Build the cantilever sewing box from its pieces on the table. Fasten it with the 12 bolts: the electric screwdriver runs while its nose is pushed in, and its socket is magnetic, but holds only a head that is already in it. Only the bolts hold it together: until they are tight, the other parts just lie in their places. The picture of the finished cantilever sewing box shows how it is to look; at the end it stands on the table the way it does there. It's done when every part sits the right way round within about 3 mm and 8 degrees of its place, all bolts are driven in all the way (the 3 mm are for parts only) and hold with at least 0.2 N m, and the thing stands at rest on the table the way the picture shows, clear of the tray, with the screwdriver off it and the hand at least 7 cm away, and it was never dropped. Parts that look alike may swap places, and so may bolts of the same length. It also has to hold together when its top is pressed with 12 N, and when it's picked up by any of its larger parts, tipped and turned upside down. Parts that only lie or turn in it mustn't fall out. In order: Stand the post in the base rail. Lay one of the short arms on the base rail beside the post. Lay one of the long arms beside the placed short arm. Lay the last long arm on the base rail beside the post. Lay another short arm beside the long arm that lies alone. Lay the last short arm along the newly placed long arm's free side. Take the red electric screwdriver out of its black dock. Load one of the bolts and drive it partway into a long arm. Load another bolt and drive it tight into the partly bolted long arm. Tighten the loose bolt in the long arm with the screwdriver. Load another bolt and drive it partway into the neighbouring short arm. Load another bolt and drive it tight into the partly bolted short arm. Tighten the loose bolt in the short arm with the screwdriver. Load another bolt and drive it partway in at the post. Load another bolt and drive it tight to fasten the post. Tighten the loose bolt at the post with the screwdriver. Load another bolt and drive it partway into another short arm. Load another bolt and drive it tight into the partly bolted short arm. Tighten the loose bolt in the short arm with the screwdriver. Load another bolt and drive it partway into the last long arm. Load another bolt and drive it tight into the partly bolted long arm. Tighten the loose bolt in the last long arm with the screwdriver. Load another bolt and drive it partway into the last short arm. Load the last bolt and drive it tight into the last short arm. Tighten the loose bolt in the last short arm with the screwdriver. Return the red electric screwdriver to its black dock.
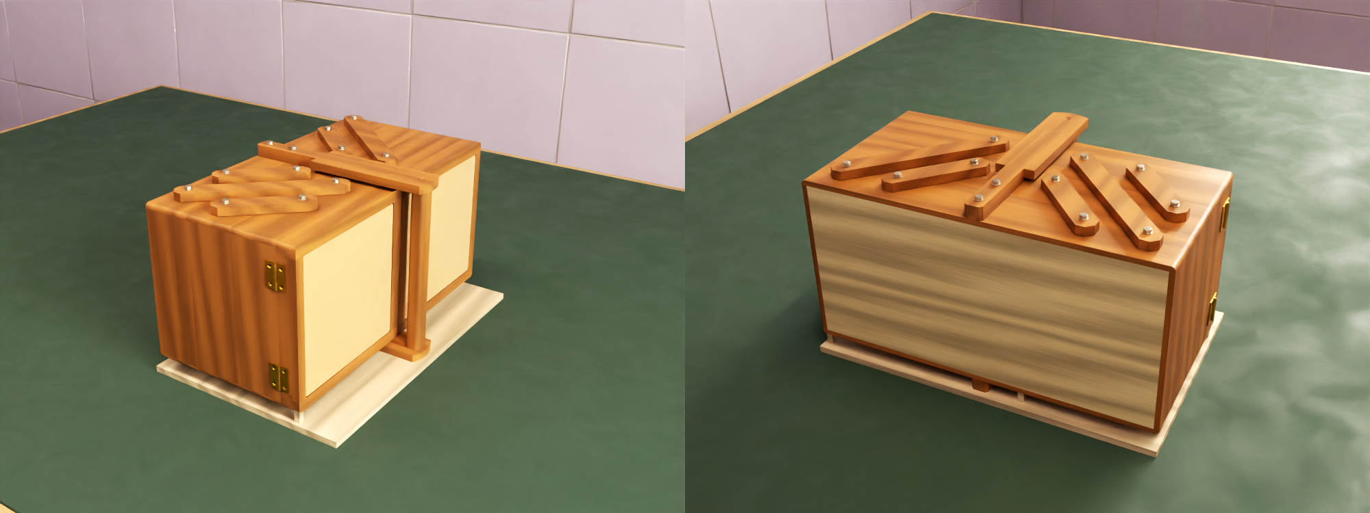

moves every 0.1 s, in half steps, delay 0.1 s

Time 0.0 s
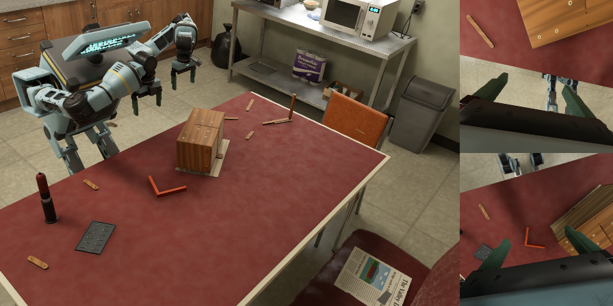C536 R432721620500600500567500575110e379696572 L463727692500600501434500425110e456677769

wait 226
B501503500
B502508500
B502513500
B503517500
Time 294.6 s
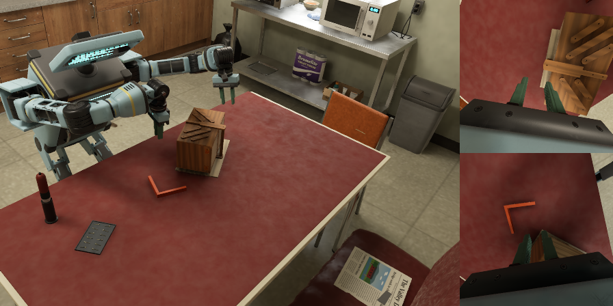C536 R444740598500600500447500585022e382695554 L516722647518597484405521523034e476707716

B484463500
B484465500
B485466499
B486467499
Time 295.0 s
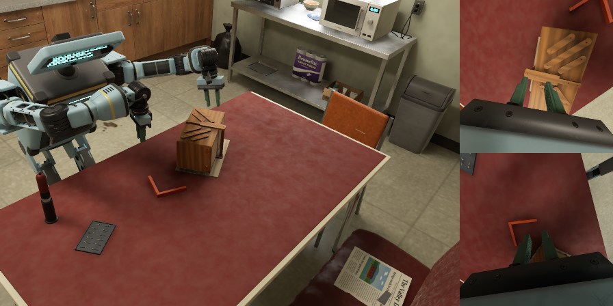C536 R427740591500600500447500585022e365695547 L499722640518597484405521523034e460707708

B487470499
B488472500
B489475500
B490478500
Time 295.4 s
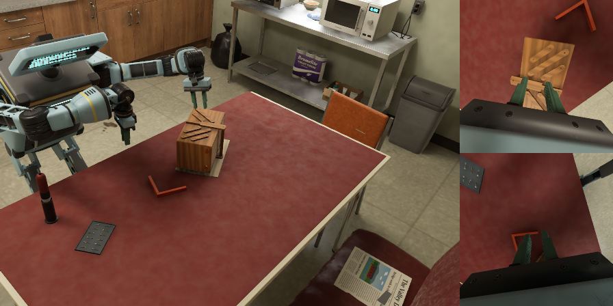C536 R413740584500600500447500585022e351695540 L486722633518597484405521523034e447707702

B492481499
B493484499
B494487500
B496491500
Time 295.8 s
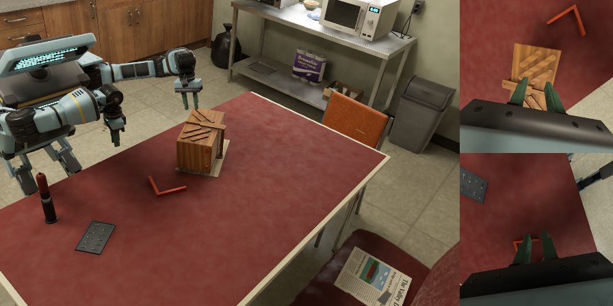C536 R405740581500600500447500585022e342695537 L478722630518597484405521523034e438707698

B498495500
hold
hold
hold
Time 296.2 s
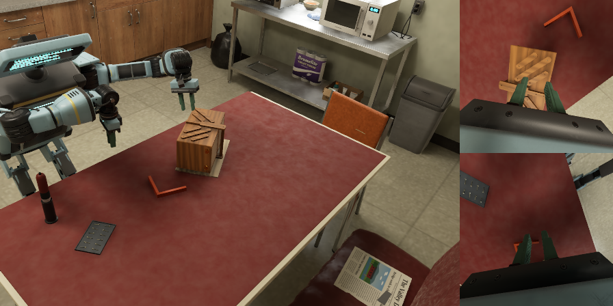C536 R402740579500600500447500585022e340695535 L474722628518597484405521523034e435707697

hold
hold
hold
hold
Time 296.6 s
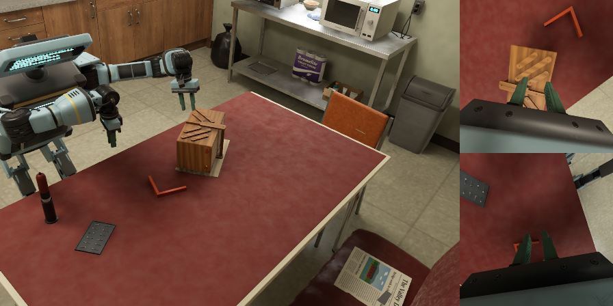C536 R402740579500600500447500585022e340695536 L475722628518597484405521523034e435707697

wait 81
L495502496
L483508489
L468514484501500498500
L455518479
L442524474501498498500
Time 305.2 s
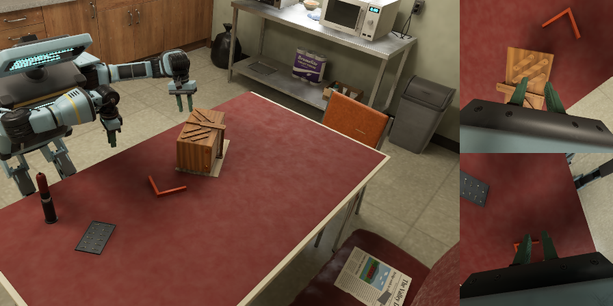C536 R402740579500600500447500585022e340695536 L471724626519597485405522523034e435708697

L429530473
L419536476
L415538481
L413540486
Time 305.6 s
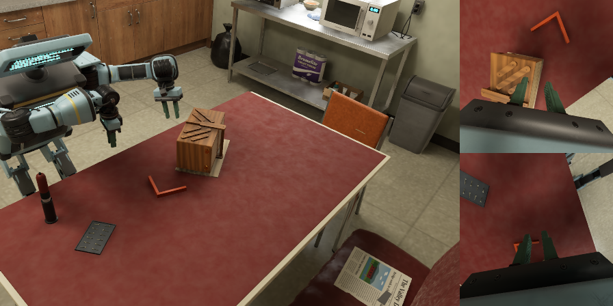C536 R402740579500600500447500585022e340695536 L456730621520597485405523522034e435710698

L416538492499502502500e496504509
L422534498
L433530502499500504500
L447524504
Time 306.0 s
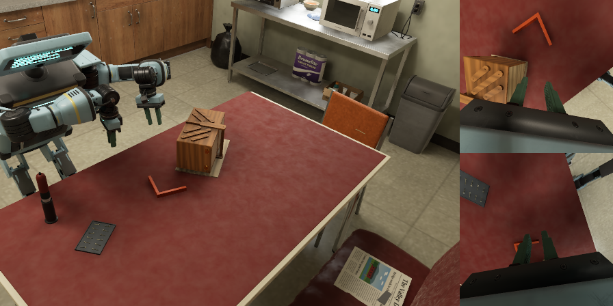C536 R402740579500600500447500585022e340694536 L438738619520597485405523523034e435712699

L466514504
L484506503
L496502500
hold
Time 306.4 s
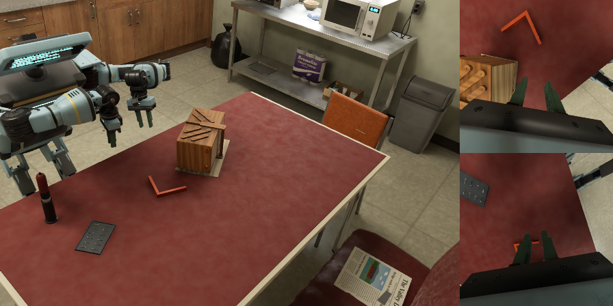C536 R402740579500600500447500585022e340694536 L429742619519597484405522523034e434713700

hold
hold
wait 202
R500500496500500500489 L500500496500500500530
R497498484498502499500 L498502482498500499500
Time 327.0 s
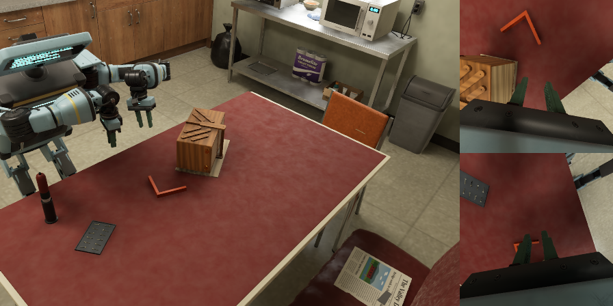C536 R402740579500600500447500585021e340694536 L429742619518597484405522523034e434713700

R493496467498506499500 L494504464494496500500
R490490443496510500500 L487508437488492498500
R485486422494512500500 L478510417486492497500
R477484412494512500500 L464510407484492498500
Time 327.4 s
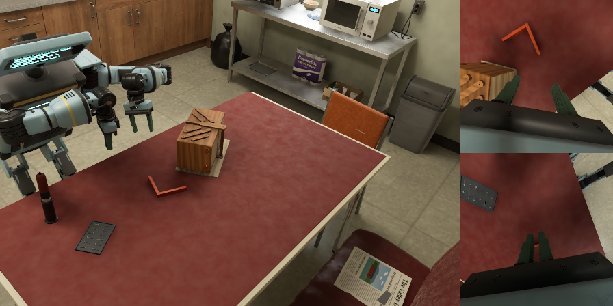C536 R401739572500600498451502587011e337694531 L428743611520596480405524519064e437714693

R471482406494514500500e453486450 L453510403480492501500
R466480404494516500500 L443510402480492503500
R463482405494516500500 L437510406480492503500e502512409
R461486406496514500500 L434510413480494503500
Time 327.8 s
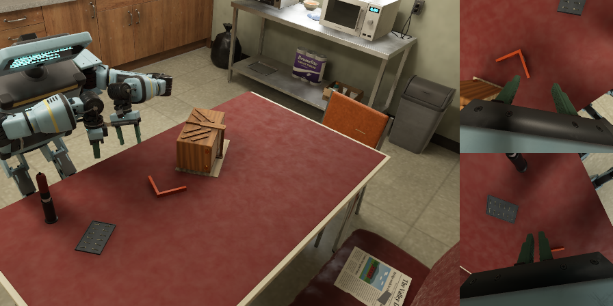C536 R395735552500600493461506592011e327691521 L418745590521593469404525509064e439718674

R459486410496514500500e443492457 L431506423479494505500
R455484415496516499500 L425504427478494507500
R447484418498518499500 L419504427480496507500
R443486419497516501500 L415502430482498508500
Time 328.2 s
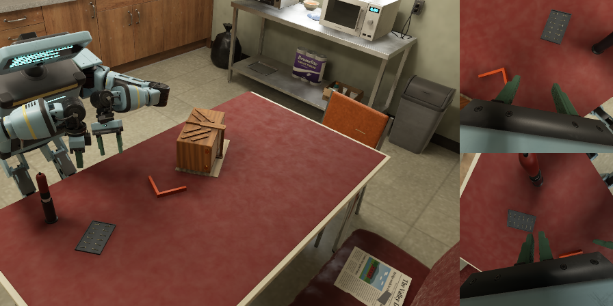C536 R384731530499599490473510596011e315690511 L401747570520587454402522500064e438721655

R443482419497516501500e437492470 L412496433479498509500
R440484426500516500500e431486474 L407496439479498511500
R434486430500516500500e423480477 L405496445481498512500
R427486434503518499500 L405496447481498512500
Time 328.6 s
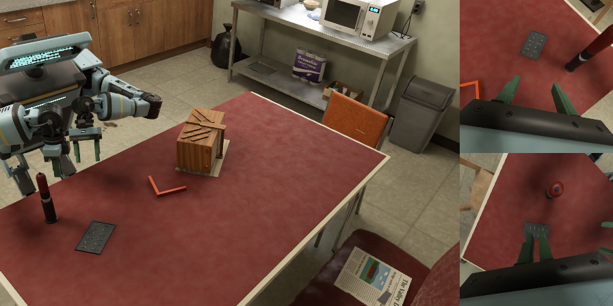C536 R371728513498599490485510598011e300689504 L381747556514580442401514495064e431726637

R423486437503518499500 L405498445480500514500e454516434
R423496443504516500500 L412506445482500514500
R424500448504516500500e422508486 L424510446485500511500
R417504454505518498500 L451522454491502507500
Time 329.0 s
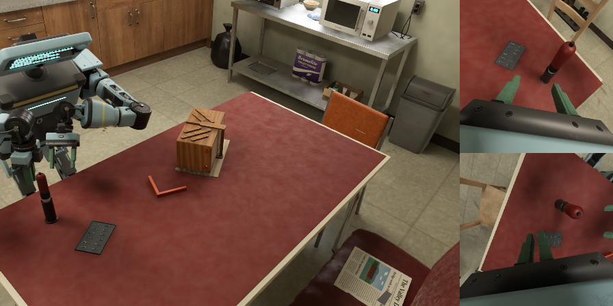C536 R354726499498600492498507600011e283689499 L361747544507573432400503493064e421730622

R411502458505518498500 L478528462
R415504466507516498500 L496530471499500502500
R425504472507514498500 L502524477
R445504481507510498500 L500514489
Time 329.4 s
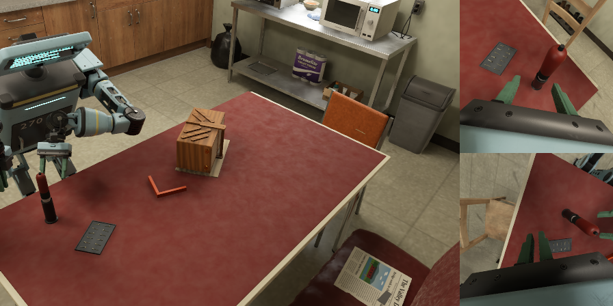C536 R336727491499600497512503599011e264693497 L357753536505571430400500493064e415734617

R466504489504506500500
R485502494 L502500501
hold
R500500500
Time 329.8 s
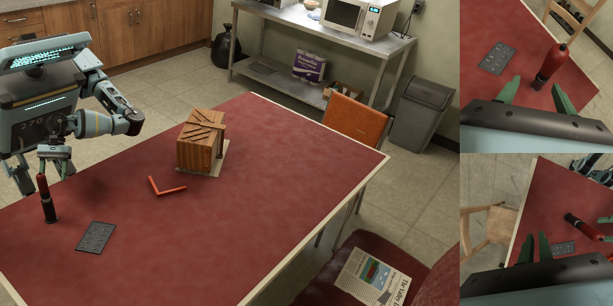C536 R329727488500600500515500599011e256695498 L357754535505571430400500493064e415735616

hold
R500500500
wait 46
L499502497
L496510488
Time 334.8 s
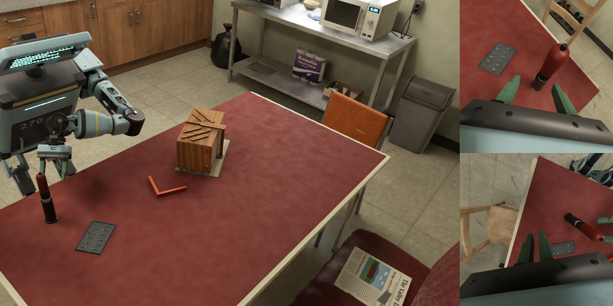C536 R329728488500600500515500599011e256695498 L357754535505571430400500493064e415735616

L493518480
L491522473
L489526468498500499500
L487528467
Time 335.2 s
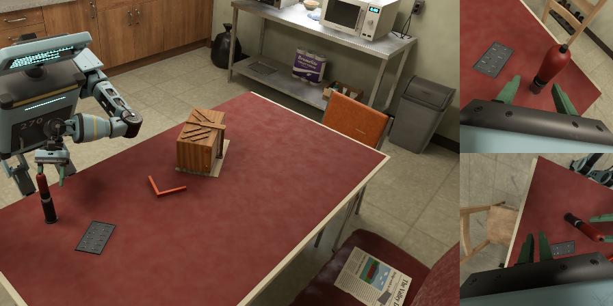C536 R329728488500600500515500599011e256695498 L355758530505571430400501493064e413737615

L489526468
L489520472
L492514482
L497506492
